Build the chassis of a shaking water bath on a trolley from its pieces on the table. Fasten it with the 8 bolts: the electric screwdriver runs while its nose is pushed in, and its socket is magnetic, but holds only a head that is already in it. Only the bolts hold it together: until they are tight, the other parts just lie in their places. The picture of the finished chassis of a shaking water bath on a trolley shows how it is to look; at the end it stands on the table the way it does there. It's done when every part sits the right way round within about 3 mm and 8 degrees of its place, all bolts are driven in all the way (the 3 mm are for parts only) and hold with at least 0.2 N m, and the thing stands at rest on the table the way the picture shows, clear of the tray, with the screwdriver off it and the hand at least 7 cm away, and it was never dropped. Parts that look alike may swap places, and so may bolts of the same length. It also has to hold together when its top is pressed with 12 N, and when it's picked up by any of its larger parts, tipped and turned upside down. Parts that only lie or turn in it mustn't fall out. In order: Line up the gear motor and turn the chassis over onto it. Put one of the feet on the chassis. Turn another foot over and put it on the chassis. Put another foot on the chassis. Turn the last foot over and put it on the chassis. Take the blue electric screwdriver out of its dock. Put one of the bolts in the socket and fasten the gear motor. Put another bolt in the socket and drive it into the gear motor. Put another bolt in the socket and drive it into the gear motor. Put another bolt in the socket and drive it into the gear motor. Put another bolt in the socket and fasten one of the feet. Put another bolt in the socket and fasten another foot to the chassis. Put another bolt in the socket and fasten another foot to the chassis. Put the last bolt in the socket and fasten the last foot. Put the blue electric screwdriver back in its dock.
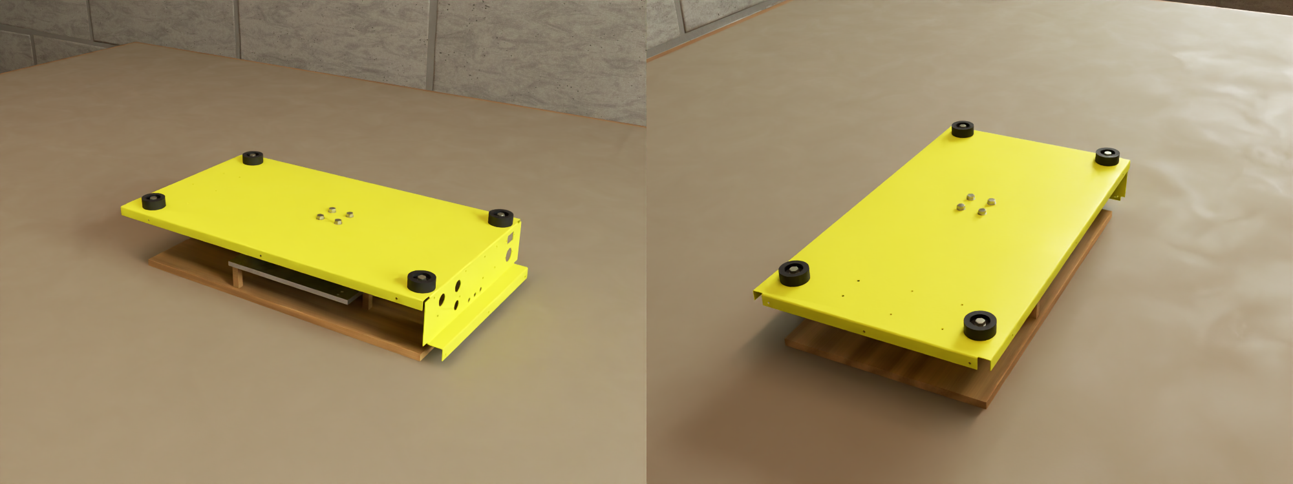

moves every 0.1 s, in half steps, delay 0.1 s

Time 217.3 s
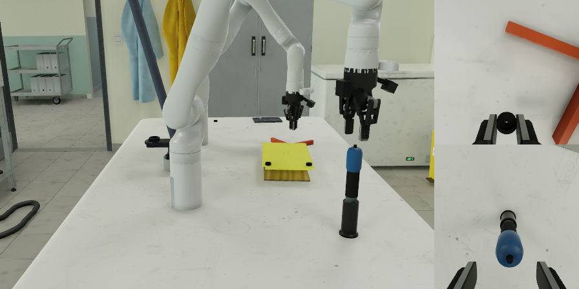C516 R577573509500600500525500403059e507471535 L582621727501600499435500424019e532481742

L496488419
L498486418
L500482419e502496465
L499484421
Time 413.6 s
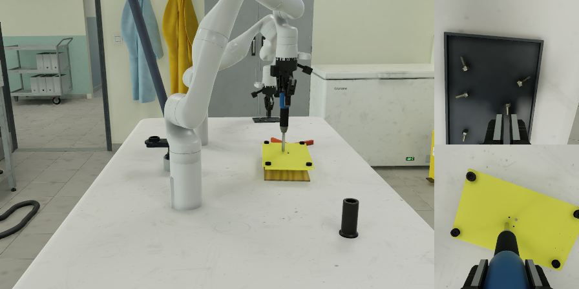C516 R556579644499600500521500402037e508473586 L566631833498600501488499599006e558518765

hold
hold
hold
hold
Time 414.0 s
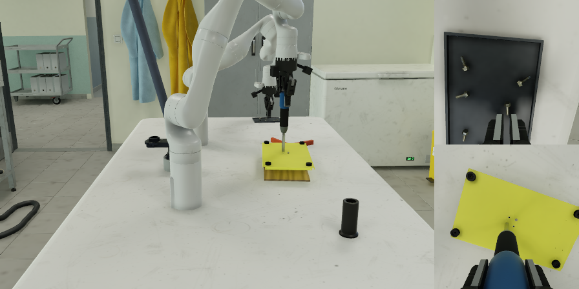C516 R556579644499600500521500402037e508473586 L566631833498600501488499599006e558518765

hold
hold
hold
hold
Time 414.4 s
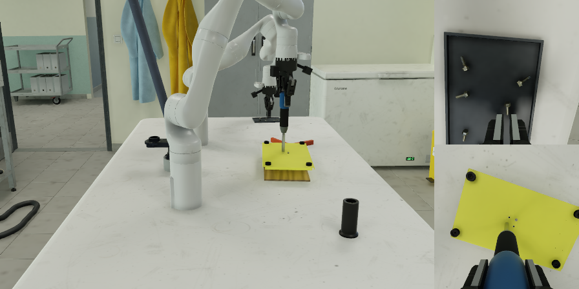C516 R556579644499600500521500402037e508473586 L566631833498600501488499599006e558518765

hold
hold
R499512498
hold
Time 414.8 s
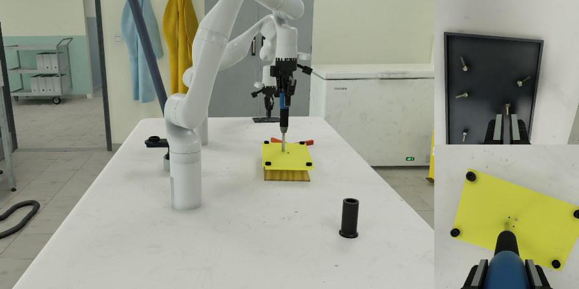C516 R556579644499600500521500402037e508473586 L566631833498600501488499599006e558518765

hold
hold
hold
hold
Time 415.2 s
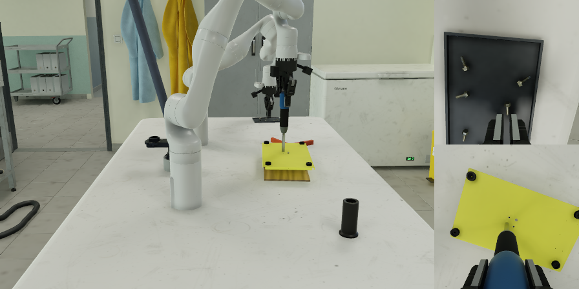C516 R556579644499600500521500402037e508473586 L566631833498600501488499599006e558518765

hold
hold
R499512498
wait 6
L501504502
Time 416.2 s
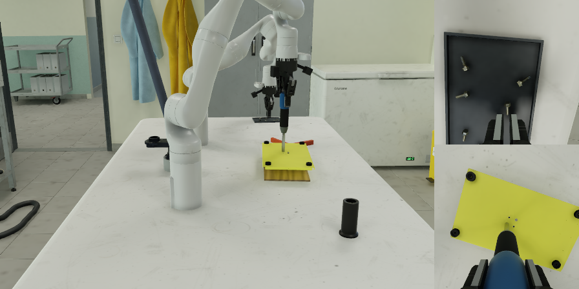C516 R556579644499600500521500402037e508473586 L566631833498600501488499599006e558518765

L501508502
L500512500
L500510500
L497508499
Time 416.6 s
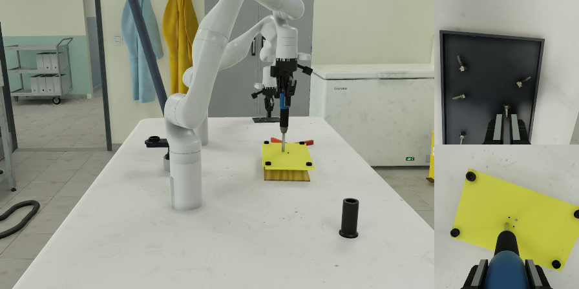C516 R556579644499600500521500402037e508473586 L566633834498600501488499599006e558519765

hold
L495502498
L495502498
L496504500
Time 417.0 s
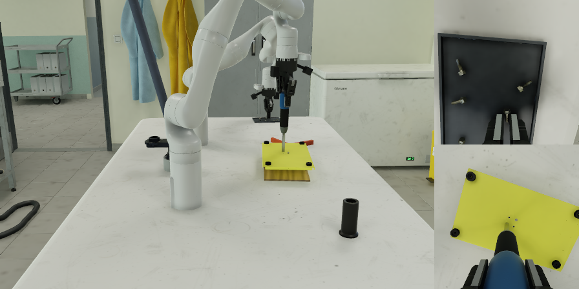C516 R556579644499600500521500402037e508473586 L565634833498600501488499599006e558519765

L498504501
L498504501
L500504500
hold
L500504500500500500495
hold
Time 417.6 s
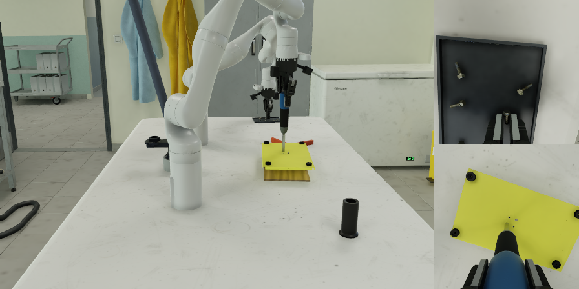C516 R556579644499600500521500402037e508473586 L565634833499600501488499599006e558519765

hold
hold
R496512497 L500502500
L499500498
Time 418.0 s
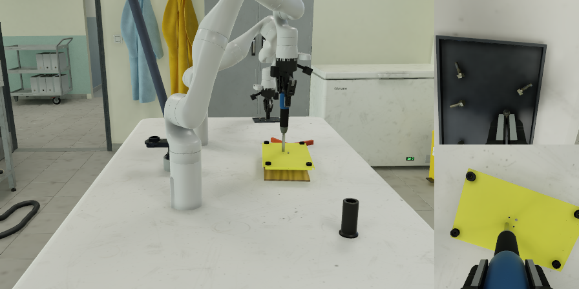C516 R556579644499600500521500402037e508473586 L565634833499600501488499599002e558519765

L499492498500502500500
R499512498 L500480496498506501500
L502470487497514499500
L501474472496530500500
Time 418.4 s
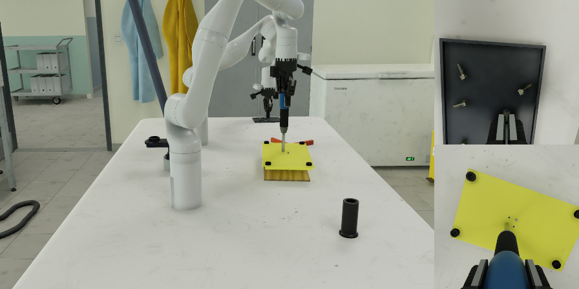C516 R556579644499600500521500402037e508473586 L565632833498600500491499600002e557516765

L500484457493544499500
L500488448490552498500
L501490445489556497500e487472484
L502492440491558496500
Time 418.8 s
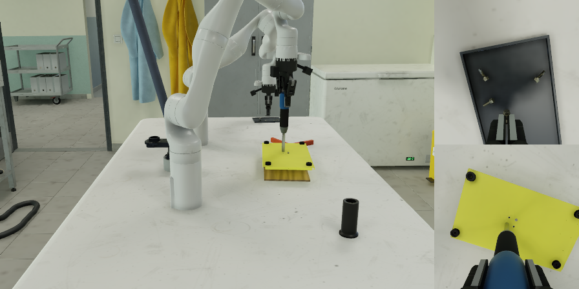C516 R556579644499600500521500402037e508473586 L564628824499600495525505597002e554510762

R499514498 L502494438491558496500
L499490442491558496500
L495490444490556494500
L496492445489552492500
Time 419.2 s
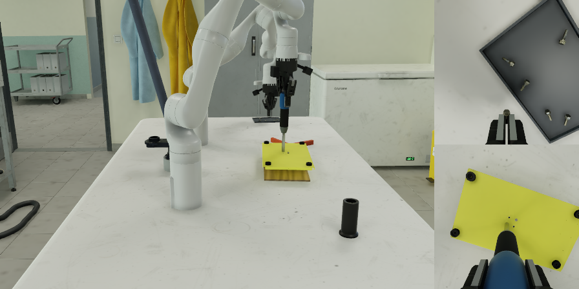C516 R556579644499600500521500402037e508473586 L564626811499599489564509576002e550503758

L497494447491550491500
L500494444491554491500
L502492443490556489500
L502490443490556489500
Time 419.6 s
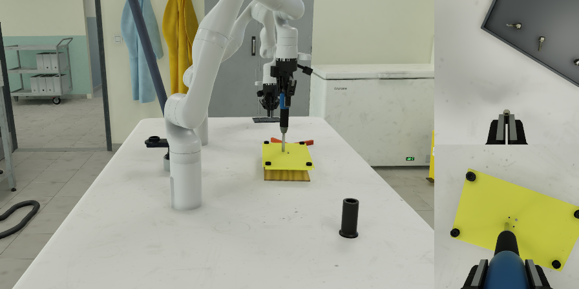C516 R556579644499600500521500402037e508473586 L563625800500598482590508544002e545497757

L500490444491556487500
L501492441490556485500
L499494442490554485500
L500490444490554485500
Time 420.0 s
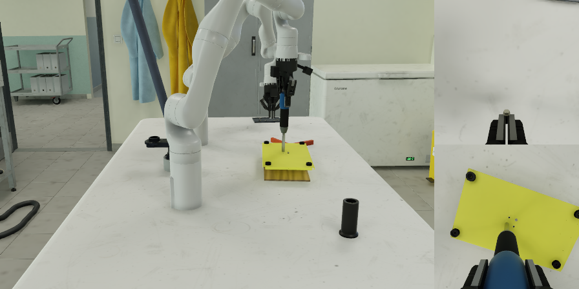C516 R556579644499600500521500402037e508473586 L563623788501597475600500502002e540492757

L501490445489554483500
L502490447491556482500
L498492445490554481500
L502490443490554481500
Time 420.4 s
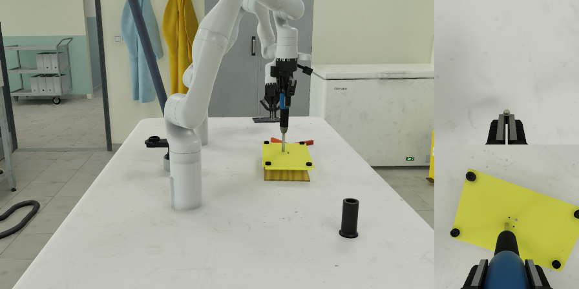C516 R556579644499600500521500402037e508473586 L563622776501595468591486461002e535488757

L500492444490554481500
L503492442489552479500
L502490443490552476500
L500492439490552476500
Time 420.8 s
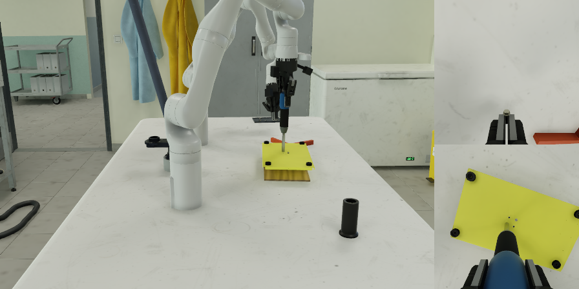C516 R556579644499600500521500402037e508473586 L564620765501592460565470431002e530485758

L497494443490552476500
L498494445489552474500
L497492443490550472500
L499492442490550472500e487494505
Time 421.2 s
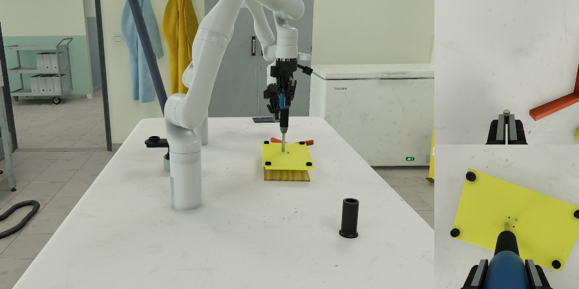C516 R556579644499600500521500402037e508473586 L564619752500588453526455415002e526484760

L499494442490550472500
L499494442490550472500
L496492445490548472500
L498490449490544472500
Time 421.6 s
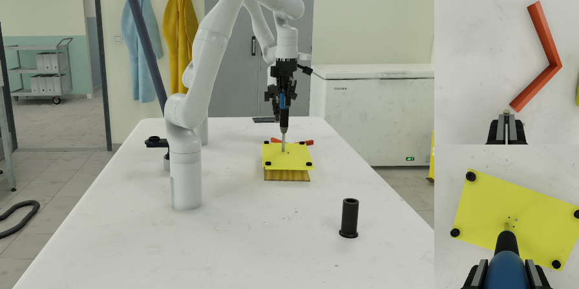C516 R556579644499600500521500402037e508473586 L565617739500585447483448417002e524483762

L499490451490542472500
L498490445490544469500
L500490444490546467500
L500492444489546465500
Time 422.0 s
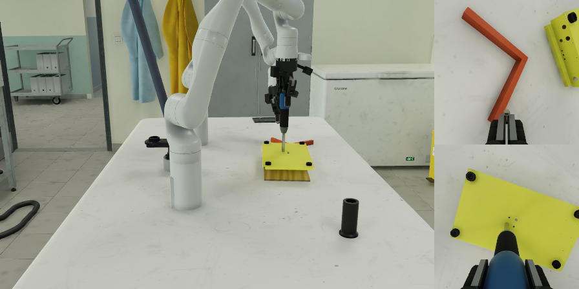C516 R556579644499600500521500402037e508473586 L565615727500581441445451433002e522483765

L500492444489546465500
L498492440490546464500
L501490441489544463500
L500488444489542463500
